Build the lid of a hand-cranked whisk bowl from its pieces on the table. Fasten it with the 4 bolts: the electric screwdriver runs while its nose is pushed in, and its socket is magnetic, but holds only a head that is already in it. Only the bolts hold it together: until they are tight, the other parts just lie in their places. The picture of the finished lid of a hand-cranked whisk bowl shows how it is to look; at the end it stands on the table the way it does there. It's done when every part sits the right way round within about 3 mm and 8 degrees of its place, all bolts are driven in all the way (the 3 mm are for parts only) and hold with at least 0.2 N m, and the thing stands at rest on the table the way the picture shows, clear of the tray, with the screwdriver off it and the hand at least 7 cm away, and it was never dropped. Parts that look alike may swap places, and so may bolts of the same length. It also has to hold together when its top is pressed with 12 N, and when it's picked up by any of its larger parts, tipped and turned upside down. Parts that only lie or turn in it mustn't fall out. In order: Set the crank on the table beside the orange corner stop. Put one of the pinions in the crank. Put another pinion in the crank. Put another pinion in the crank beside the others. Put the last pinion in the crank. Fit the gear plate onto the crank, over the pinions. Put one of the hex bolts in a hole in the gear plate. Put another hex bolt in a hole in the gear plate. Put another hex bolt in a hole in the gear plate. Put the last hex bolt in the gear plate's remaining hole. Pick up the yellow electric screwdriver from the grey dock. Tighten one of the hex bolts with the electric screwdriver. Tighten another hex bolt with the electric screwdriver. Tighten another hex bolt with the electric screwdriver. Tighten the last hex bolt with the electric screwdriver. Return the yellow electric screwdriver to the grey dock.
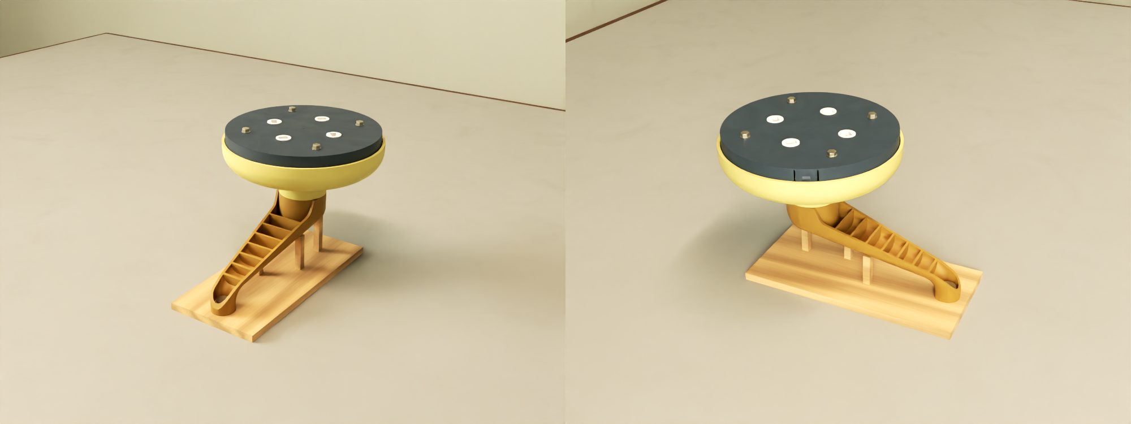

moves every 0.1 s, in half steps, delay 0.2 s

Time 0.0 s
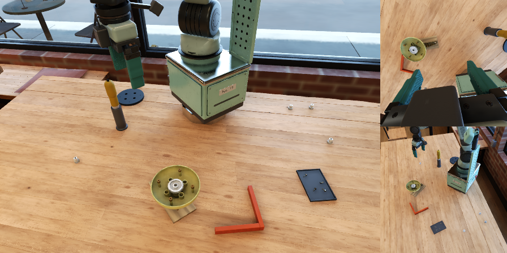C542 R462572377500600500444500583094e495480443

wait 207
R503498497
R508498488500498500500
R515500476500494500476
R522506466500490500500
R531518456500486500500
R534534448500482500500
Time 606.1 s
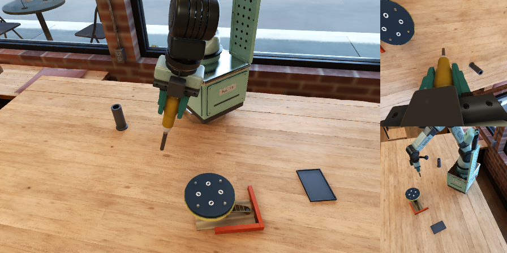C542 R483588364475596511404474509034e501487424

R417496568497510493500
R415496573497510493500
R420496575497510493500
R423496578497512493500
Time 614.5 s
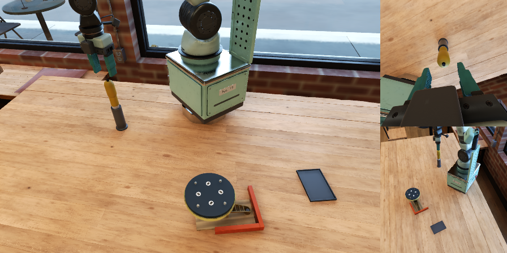C542 R424601434500600501409500542055e476482453

done
